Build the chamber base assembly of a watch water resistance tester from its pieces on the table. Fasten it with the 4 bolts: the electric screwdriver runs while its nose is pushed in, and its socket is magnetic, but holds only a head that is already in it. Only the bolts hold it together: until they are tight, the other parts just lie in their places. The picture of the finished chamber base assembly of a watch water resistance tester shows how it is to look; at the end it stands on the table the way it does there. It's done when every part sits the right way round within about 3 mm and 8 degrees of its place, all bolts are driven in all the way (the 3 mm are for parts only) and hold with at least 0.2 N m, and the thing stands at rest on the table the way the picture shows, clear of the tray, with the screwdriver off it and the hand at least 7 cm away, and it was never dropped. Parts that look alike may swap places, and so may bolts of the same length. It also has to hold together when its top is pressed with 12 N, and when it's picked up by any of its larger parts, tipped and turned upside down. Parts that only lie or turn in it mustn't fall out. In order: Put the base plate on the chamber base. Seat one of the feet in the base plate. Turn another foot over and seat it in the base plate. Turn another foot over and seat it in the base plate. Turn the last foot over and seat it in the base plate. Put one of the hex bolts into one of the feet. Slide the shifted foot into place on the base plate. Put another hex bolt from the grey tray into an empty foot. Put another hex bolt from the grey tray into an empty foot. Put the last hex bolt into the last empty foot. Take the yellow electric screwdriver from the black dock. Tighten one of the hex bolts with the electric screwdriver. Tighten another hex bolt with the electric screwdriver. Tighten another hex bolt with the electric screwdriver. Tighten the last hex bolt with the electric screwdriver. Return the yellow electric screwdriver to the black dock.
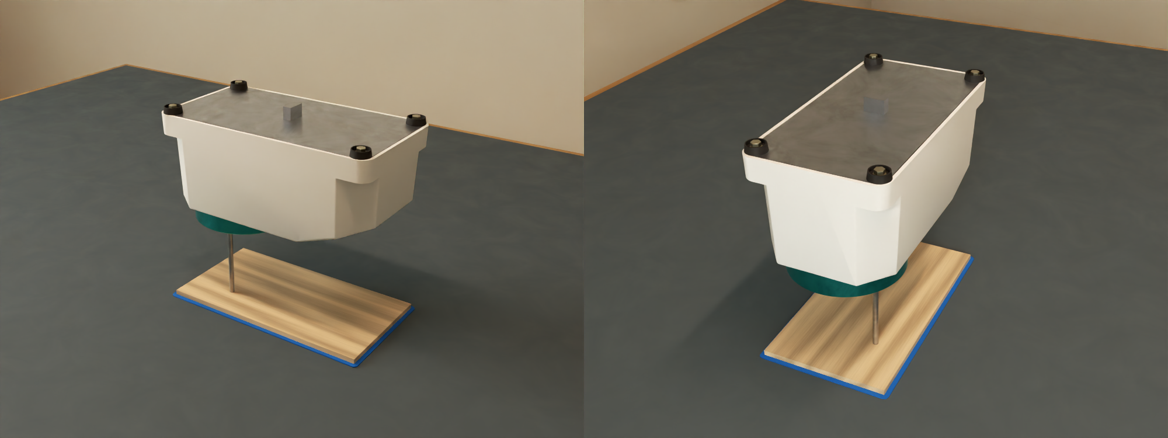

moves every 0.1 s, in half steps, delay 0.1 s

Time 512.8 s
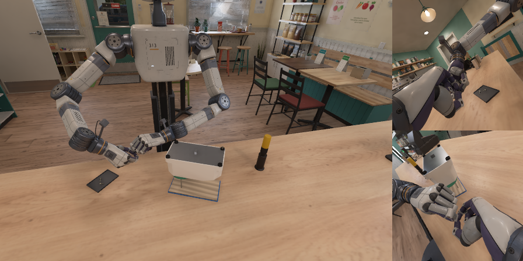C533 R436639420543556570567532433000t518540607i520554607m507545565r490542557l478541552e350590466 L436637418439572468556568546000t518464605i519447607m506457570r490460563l479460556e536613502

Rt500504498i499498500 Li500503499m500500497r500500497l500500498
Rt500503498 Lm500500497r500499497l500500498
Ri500498500 Ll500499498
Lt500497499m500499498
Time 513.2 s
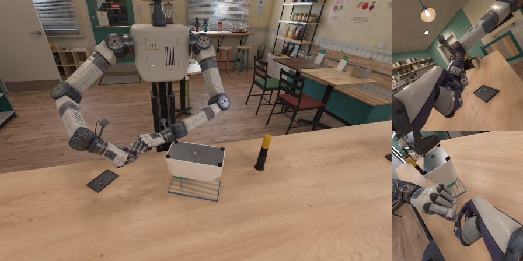C533 R436639420543556570567532433000t517541606i519552607m507545565r490542557l478541552e350590466 L436637418439572468556568546000t518463605i519448607m507457567r490459559l479460554e536614503

Lr500499499l500499499
Lm500499499
Rt500502499i500499500m500500501r500500501l501500501 Lr500499499
Rt500497500i499504501m500498504r500500503l500500503
